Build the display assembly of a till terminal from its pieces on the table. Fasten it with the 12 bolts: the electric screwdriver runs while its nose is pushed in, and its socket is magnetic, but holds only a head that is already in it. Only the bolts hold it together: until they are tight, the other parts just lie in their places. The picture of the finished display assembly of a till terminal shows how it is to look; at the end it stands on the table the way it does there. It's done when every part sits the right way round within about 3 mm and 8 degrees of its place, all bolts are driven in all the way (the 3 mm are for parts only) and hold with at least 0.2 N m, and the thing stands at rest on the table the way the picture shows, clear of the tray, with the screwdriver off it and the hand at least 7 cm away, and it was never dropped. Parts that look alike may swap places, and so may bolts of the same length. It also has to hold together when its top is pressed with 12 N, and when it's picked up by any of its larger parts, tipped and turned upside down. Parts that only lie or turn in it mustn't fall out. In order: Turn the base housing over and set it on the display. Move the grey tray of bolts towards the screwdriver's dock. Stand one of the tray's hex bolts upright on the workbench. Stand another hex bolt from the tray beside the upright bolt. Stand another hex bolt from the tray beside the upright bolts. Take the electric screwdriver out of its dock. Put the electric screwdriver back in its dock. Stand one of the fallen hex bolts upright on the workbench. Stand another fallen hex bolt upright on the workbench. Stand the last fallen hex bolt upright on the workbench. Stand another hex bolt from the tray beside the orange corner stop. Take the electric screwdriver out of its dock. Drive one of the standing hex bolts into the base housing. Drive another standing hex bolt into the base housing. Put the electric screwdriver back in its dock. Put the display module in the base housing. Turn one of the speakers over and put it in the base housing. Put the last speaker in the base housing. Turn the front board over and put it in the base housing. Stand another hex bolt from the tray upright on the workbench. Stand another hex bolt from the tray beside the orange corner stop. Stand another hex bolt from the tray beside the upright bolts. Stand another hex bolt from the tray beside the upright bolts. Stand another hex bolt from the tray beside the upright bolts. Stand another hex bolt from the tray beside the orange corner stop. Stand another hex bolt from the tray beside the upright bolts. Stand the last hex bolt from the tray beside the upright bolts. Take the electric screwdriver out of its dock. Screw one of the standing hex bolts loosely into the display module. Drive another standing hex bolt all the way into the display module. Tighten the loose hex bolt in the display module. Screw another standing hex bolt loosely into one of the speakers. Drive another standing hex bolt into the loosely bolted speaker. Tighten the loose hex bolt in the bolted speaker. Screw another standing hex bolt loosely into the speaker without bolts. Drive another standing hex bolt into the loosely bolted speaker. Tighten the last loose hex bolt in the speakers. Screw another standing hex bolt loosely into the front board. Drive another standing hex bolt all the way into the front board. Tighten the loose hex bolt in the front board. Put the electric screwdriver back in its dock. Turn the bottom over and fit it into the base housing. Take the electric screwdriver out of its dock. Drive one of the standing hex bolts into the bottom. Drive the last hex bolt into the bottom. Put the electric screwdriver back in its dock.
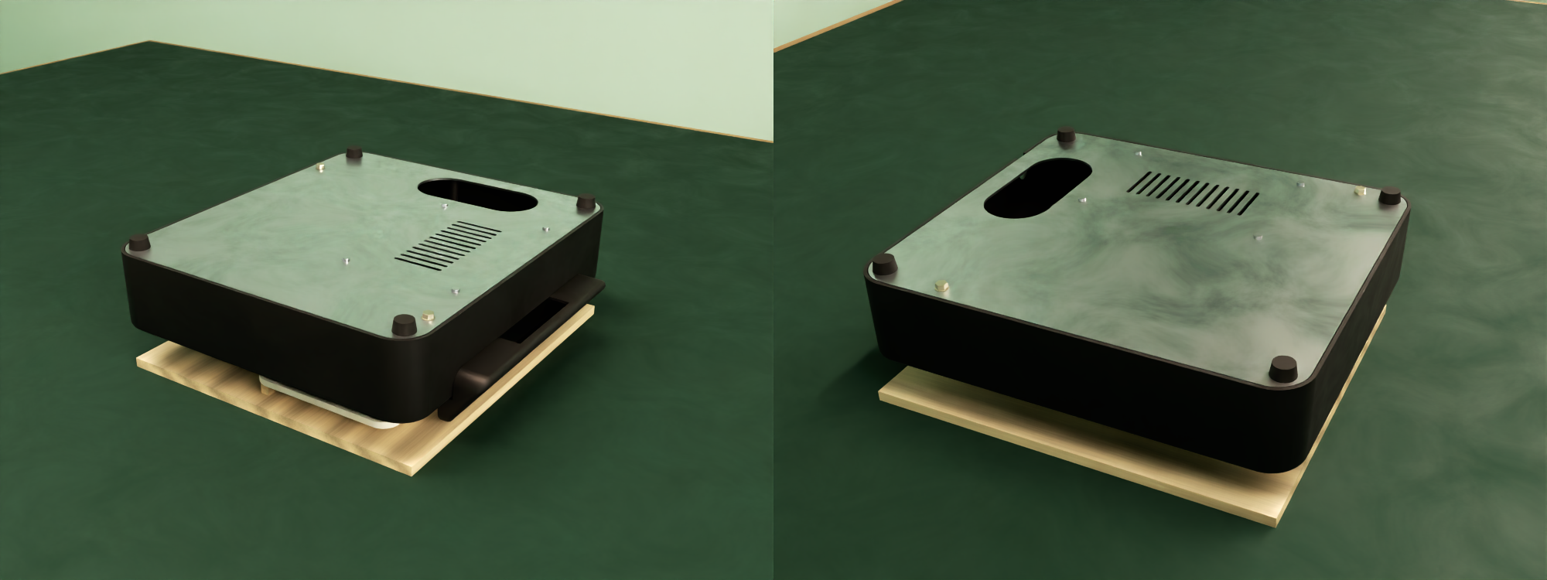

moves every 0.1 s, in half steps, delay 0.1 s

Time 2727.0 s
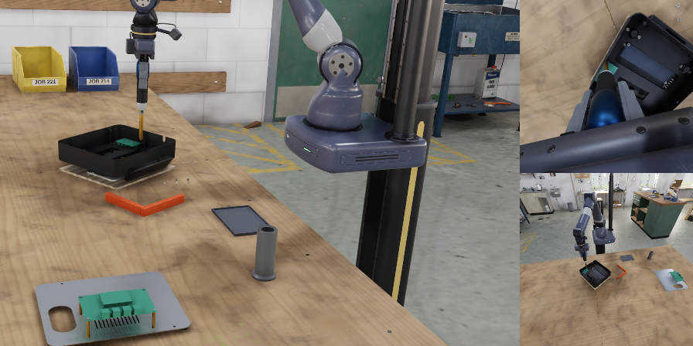C520 R429616732499600499526500403035e503516730

R500498502
R500500502
R500500502
R502500500
R502500500
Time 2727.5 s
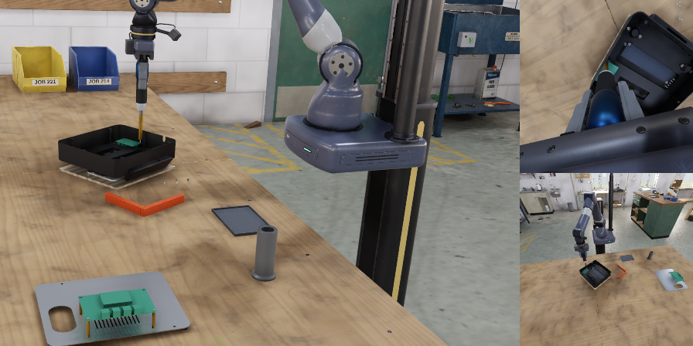C520 R428617732499600499526500403035e503516730

R502500500
hold
hold
hold
hold
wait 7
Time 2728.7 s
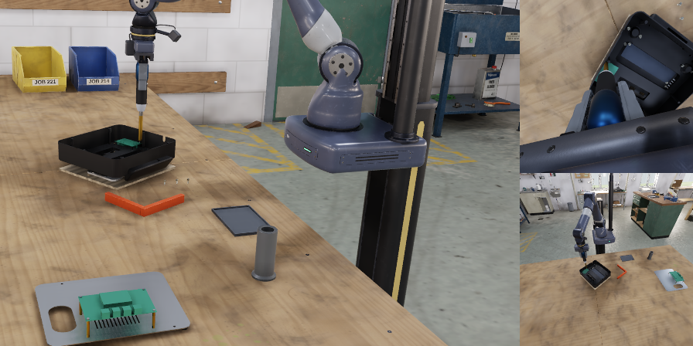C520 R428617732499600499526500403035e502517730

hold
hold
hold
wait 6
R502500500
R502502500
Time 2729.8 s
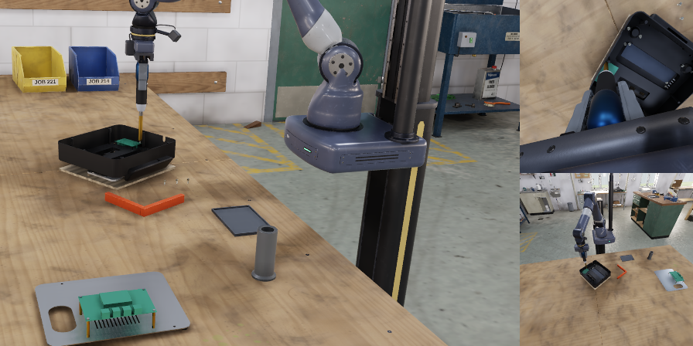C520 R428617732499600499526500403035e502517730

R502504500
hold
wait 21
R502498500
R502492500
R502490500
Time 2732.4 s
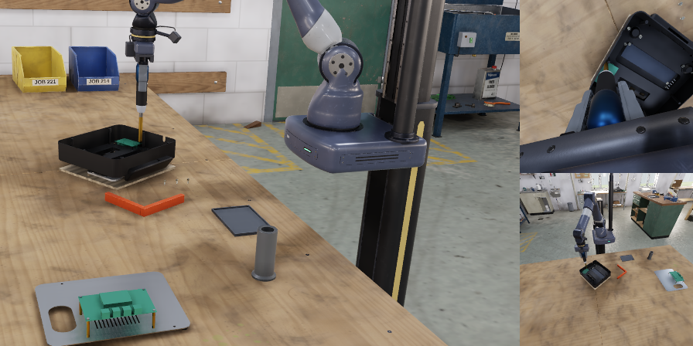C520 R428618732499600499526500403035e502517730

R502492502
hold
R502500502
hold
R502502500
